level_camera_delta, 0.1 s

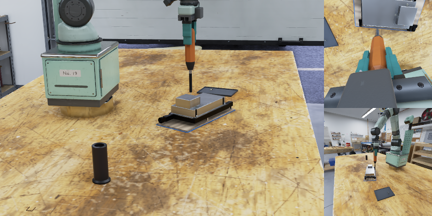R 90 306 1770, 1 100 0, -40 0 -92, 32. Camera 570, -1 30 95, 100 2 0

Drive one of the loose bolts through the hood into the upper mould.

R498502501500505500468
